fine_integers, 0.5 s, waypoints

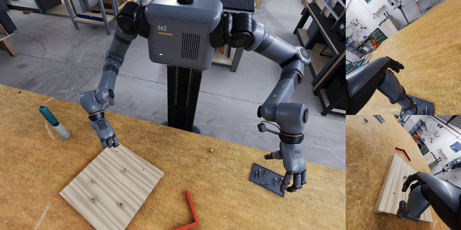R 449 -240 838, 18 -6 -98, 60 80 6, 13, tips 17 26 108, 26 67 109, 6 44 75, -13 41 66. L 456 446 951, 0 0 -100, -90 -43 0, 96, tips 17 13 122, 29 -106 123, 6 -107 125, -18 -107 121. Base. Camera 780 136 1542, -63 -15 -76, -25 97 2
44880,-24004,83762,9376,27983,11,1301,1727,2570,10768,2578,6684,10868,560,4359,7479,-1314,4051,6642,45601,44610,95112,26523,-16767,-1,9600,1689,1267,12195,2906,-10600,12348,560,-10692,12459,-1799,-10701,12100,0,0,0

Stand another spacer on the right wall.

34170,-36074,82420,16901,29715,1268,1356,1729,2511,10788,2612,6685,10865,560,4360,7489,-1333,4049,6652,45601,44603,95119,26527,-16766,-2,9600,1689,1267,12195,2906,-10600,12348,560,-10692,12459,-1799,-10701,12100,1,-1,0
